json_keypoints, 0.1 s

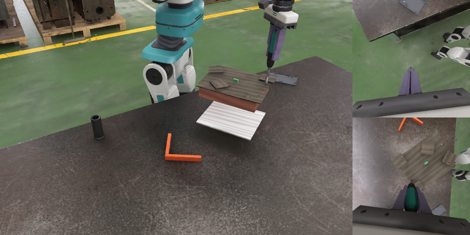R 564 -353 313, 0 0 -100, -67 74 0, 27. L 399 390 261, -1 1 -100, -76 -65 0, 2. Base. Camera 673 -1458 802, -33 73 -59, 91 41 0
{"right": {"points": [564.6, -353.3, 432.6, 580.2, -370.9, 312.6, 548.4, -335.6, 312.7]}, "left": {"points": [399.7, 388.7, 381.3, 390.8, 383.3, 261.2, 407.3, 397.3, 261.3]}, "base": [0.0, 0.0, 0.000]}

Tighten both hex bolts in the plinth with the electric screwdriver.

{"right": {"points": [564.2, -353.0, 434.6, 570.7, -360.4, 314.6, 557.3, -345.5, 314.6]}, "left": {"points": [399.3, 388.9, 381.4, 391.1, 383.9, 261.4, 406.4, 397.0, 261.4]}}
